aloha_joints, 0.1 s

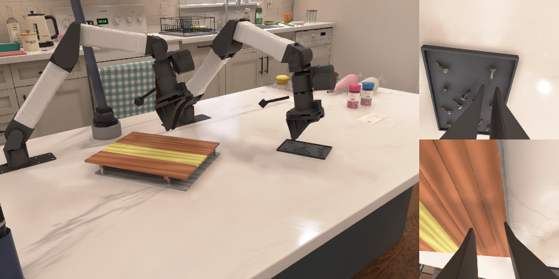R joints 70 39 63 66 114 34, 258 109 837, 45 4 -89, -51 83 -22, 32. L joints -17 41 68 60 90 0, 488 427 791, 17 5 -98, -29 96 -1, 12. Camera 1176 -420 1209, -75 55 -37, 60 80 -3
[-0.290, 0.723, 1.183, 1.055, 1.566, 0.007, 0.16, 1.226, 0.675, 1.108, 1.148, 1.995, 0.585, 0.43]

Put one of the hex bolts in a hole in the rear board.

[-0.289, 0.728, 1.179, 1.068, 1.564, -0.004, 0.16, 1.226, 0.675, 1.108, 1.148, 1.995, 0.585, 0.43]
